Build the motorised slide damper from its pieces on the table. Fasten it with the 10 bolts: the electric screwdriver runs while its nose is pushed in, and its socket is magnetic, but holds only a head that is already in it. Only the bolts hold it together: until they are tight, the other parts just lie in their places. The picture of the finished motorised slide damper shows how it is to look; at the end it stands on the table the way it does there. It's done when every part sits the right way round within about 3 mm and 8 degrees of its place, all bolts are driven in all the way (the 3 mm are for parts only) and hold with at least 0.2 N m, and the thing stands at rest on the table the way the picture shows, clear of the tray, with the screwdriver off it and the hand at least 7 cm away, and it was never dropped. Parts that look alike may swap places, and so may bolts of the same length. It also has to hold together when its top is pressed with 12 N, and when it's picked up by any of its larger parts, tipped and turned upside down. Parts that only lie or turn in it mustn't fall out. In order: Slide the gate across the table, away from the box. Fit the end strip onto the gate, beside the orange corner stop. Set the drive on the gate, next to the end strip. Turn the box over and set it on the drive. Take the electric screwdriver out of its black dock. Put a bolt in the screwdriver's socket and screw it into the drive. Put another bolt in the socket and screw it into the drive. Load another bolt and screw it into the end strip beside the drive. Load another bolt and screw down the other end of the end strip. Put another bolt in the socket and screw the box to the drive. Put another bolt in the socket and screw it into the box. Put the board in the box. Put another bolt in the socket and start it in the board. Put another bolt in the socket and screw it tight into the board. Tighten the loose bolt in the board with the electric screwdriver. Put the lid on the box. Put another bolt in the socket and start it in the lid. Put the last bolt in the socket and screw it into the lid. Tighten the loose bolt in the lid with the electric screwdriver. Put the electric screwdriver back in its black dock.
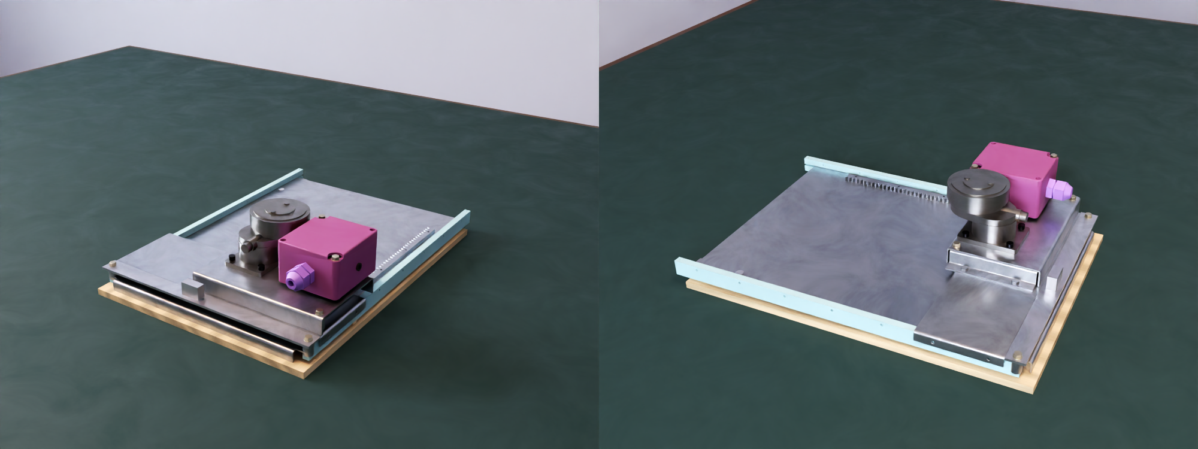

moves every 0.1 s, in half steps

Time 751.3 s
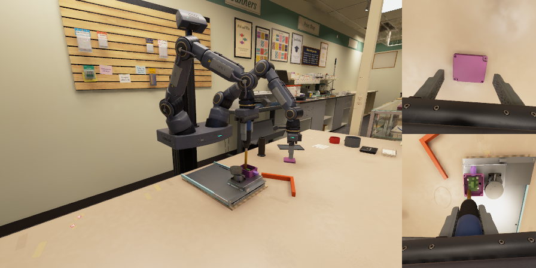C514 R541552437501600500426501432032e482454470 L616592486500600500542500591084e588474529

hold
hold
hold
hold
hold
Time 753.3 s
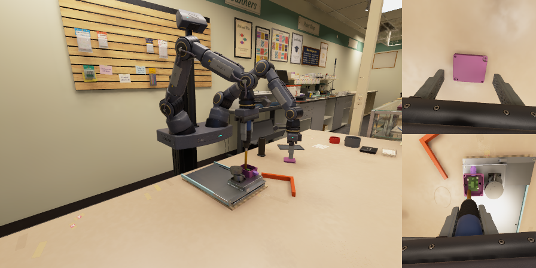C514 R541552437501600500426500432032e482454470 L616592486500600500542500591084e588474529

hold
hold
hold
hold
hold
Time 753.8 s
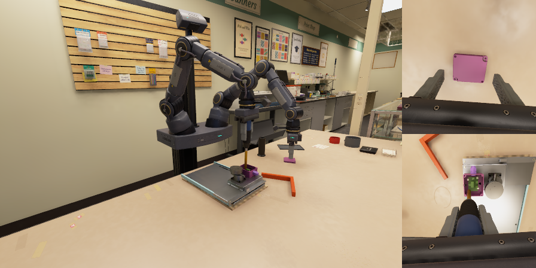C514 R541552437501600500426500432032e482454470 L616592486500600500542500591084e588474529

hold
hold
hold
hold
hold
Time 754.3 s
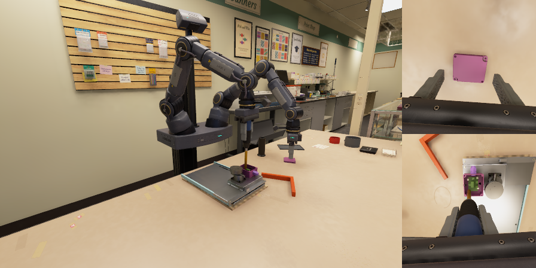C514 R541552437501600500426500432032e482454470 L616592486500600500542500591084e588474529

hold
hold
hold
hold
hold
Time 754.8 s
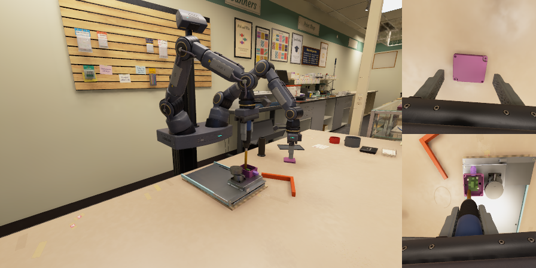C514 R541552437501600500426500432032e482454470 L616592486500600500542500591084e588474529

hold
hold
hold
hold
hold
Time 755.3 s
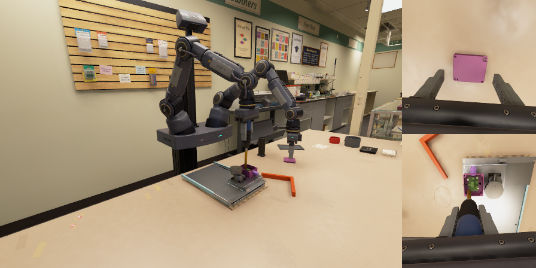C514 R541552437501600500426500432032e482454470 L616592486500600500542500591084e588474529

hold
hold
hold
hold
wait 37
R498498499
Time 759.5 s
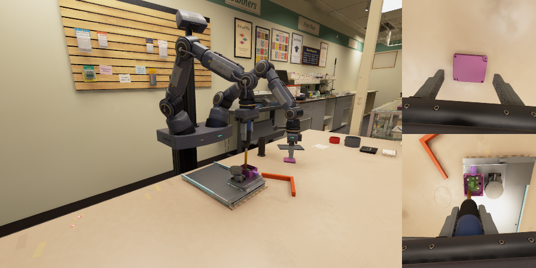C514 R541552437501600500426500432032e482454470 L616592486500600500542500591084e588474529

R497500498
hold
R497500500
hold
hold
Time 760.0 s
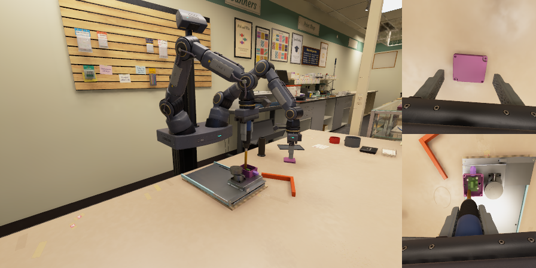C514 R541552436501600500426501432032e482454470 L616592486500600500542500591084e588474529

hold
hold
hold
R497504500
R497506500
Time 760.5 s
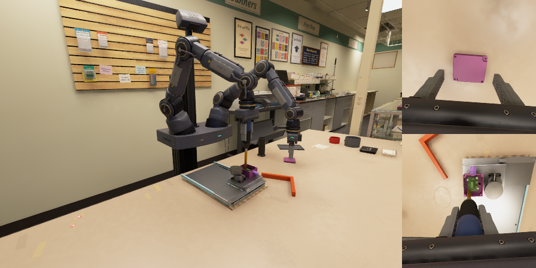C514 R541553436501600500426501432032e482454470 L616592486500600500542500591084e588474529

R497508500
hold
R497506500
R499506502
R499508502
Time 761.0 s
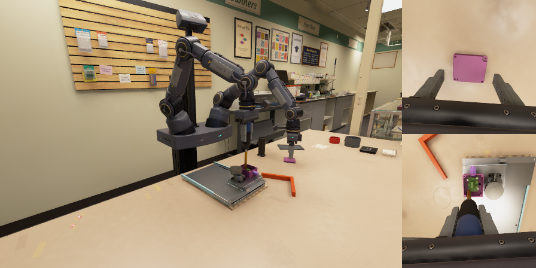C514 R541553436501600500426501432032e482454470 L616592486500600500542500591084e588474529

hold
R497506500
R497506500
R497508500
R497508500
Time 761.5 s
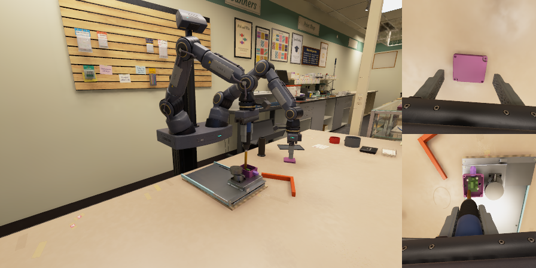C514 R541554436501600500426501432032e482454469 L616592486500600500542500591084e588474529

R497508500
hold
R497508500
hold
R497508500
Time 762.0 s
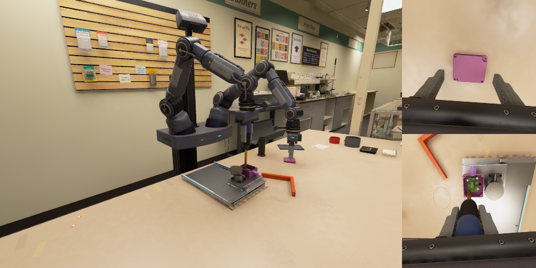C514 R541554436501600500426501432032e482455469 L616592486500600500542500591084e588474529

hold
R497508500
hold
R497510500
hold
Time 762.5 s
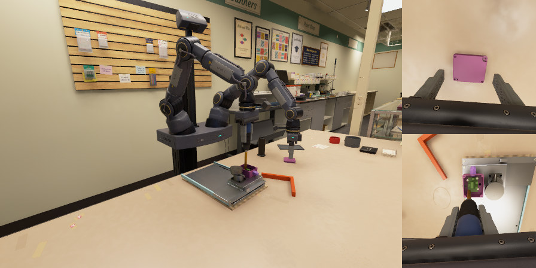C514 R541554436501600500426501432032e482455469 L616592486500600500542500591084e588474529

R497508500
hold
hold
R497508500
hold
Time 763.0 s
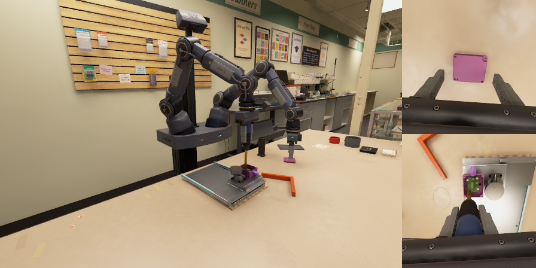C514 R541554436501600500426501432032e482455469 L616592486500600500542500591084e588474529

R497508500
hold
R497510500
hold
R497508500
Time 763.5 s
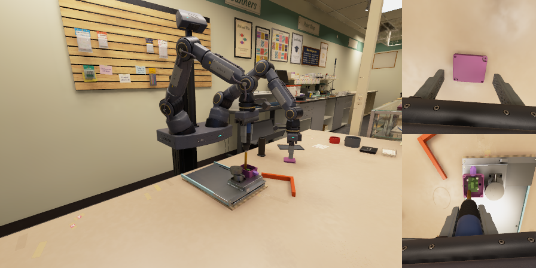C514 R541555436501600500427501432032e483455469 L616592486500600500542500591084e588474529

R497510500
R497508500
hold
hold
hold
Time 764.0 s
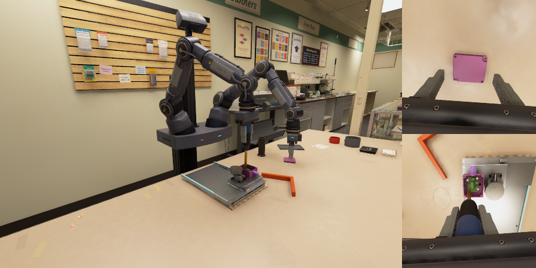C514 R541555436501600500426501432032e483455469 L616592486500600500542500591084e588474529

hold
hold
hold
hold
hold
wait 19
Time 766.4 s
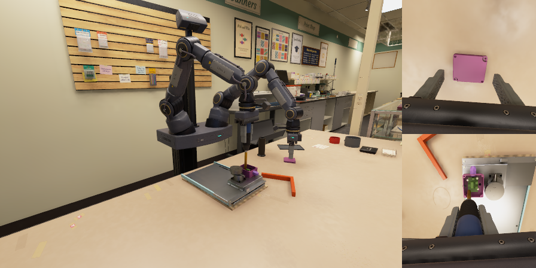C514 R541555436501600500426501432032e482455469 L616592486500600500542500591084e588474529

hold
hold
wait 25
L497508500
L496526502
L495536504500498500500
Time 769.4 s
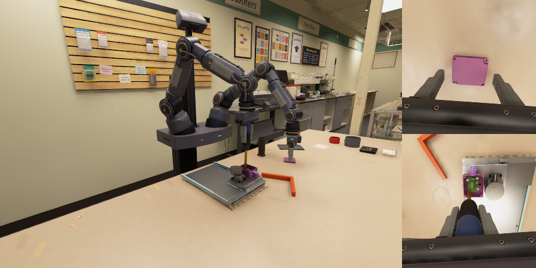C514 R541555436501600500426501432032e482455469 L615596486500600500542500591084e589475528

L496534502
L499522502
L499510502
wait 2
L499498502500500500460
L499498502500500500460
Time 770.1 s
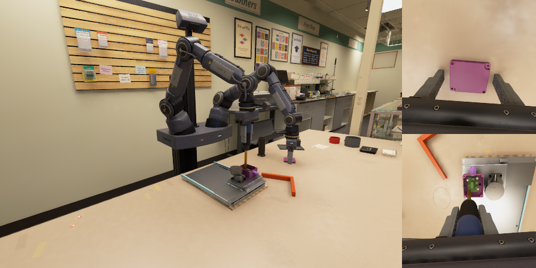C514 R541555436501600500426501432032e482455469 L615600486500600500542500591084e590478526

L498498499500500500460
hold
L497500500500500500460
L499500502500500500460
L499500502500500500490
L499500502500500500490
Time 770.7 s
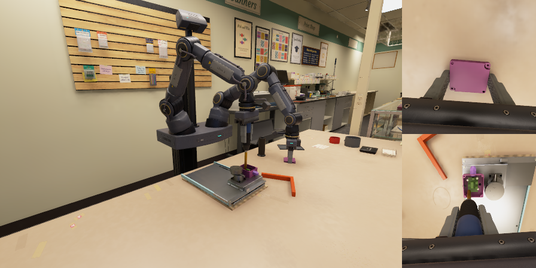C514 R541555436501600500426501432032e482455469 L615600486500600500542500591065e590479526

L499500502500500500490
hold
hold
hold
hold
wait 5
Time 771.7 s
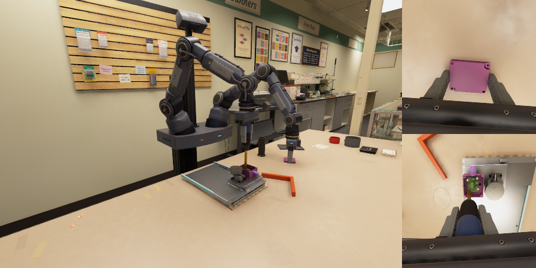C514 R541555436501600500426501432032e482455469 L615600486500600500542500591065e590479526

hold
hold
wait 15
R498502499 L497492500
R500488500 L497476500
R498470499 L490456493500496500500
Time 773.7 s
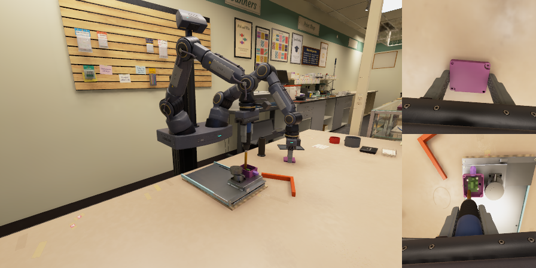C514 R541554436500600501426501432032e482455469 L615598486500600500542500591065e589477527

R490450497 L471442482500488500500
R476436495 L450436470500480500500
R457438491 L435432456500474500500
R439456486 L432436451500472500500
R422474479 L426446449500470500500
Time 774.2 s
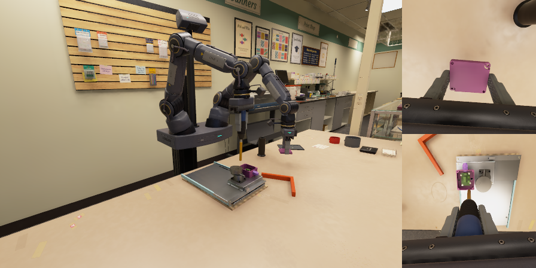C514 R533541434501600500426500432032e472449473 L603582477500600500524500597065e577466525

R413486477 L421460449500468500500
R405490479 L414476441500466500500
R402490479 L414490438500464500500
R402486479 L418498439498464499500
R406486477 L421500441498464499500
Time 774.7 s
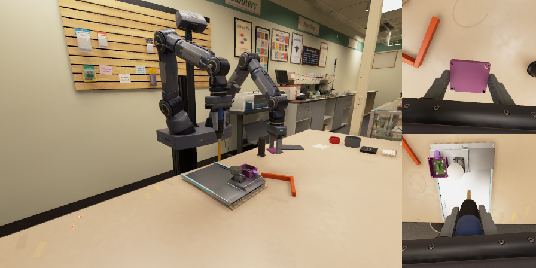C514 R509538428501600500426501432032e456445476 L582577462501600501493499600065e561464516

R409488476 L421498439498462499500
R407490475 L418496436500462500500
R404488476 L413496436500462500500
R406486477 L413494436500464500500
R407486478 L414494434498464499500
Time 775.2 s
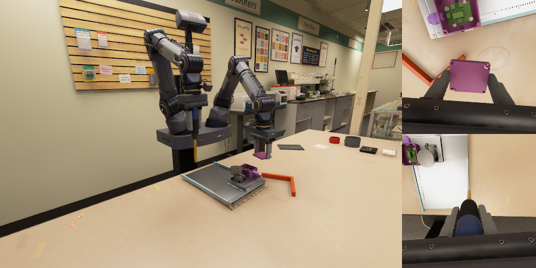C514 R484536421501600500426501432032e444443480 L560576445501600501460499592065e544470506

R412488479 L418494436498464499500
R423492484 L425498444500466500500
R439494489 L440506457499474502500
R454494492 L465518477497484500500
R471492496 L486520495
